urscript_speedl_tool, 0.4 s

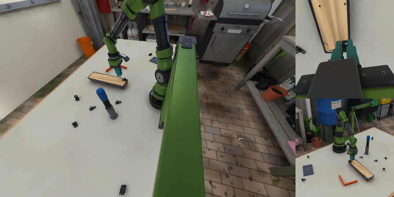R -203 446 579, 1 100 -1, 20 1 98, 13. Camera 540, 0 78 62, 100 0 0

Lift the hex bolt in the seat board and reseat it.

speedl(in_tool([0.009, 0.003, 0.004, -0.02, -0.07, 0.22]), a=5)
rq_move(220)
